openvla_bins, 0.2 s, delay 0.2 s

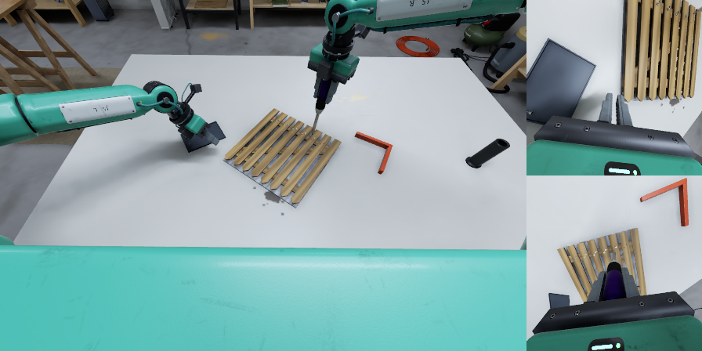R 173 -230 599, 1 52 86, 76 55 -34, 29. L -168 -118 701, 49 42 77, 67 39 -63, 8. Base. Camera 602, 0 -52 -86

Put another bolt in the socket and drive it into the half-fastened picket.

128 128 128 128 128 128 0 108 129 133 114 85 103 21 128 128 128
